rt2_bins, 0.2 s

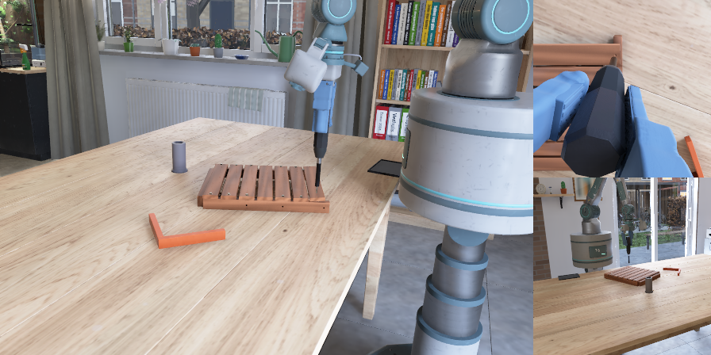R 336 192 206, 3 0 -100, -10 100 0, 29. Base. Camera 65 1122 405, 37 -87 -32, -92 -40 3

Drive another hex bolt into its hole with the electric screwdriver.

0 127 128 125 128 128 128 255 128 128 128
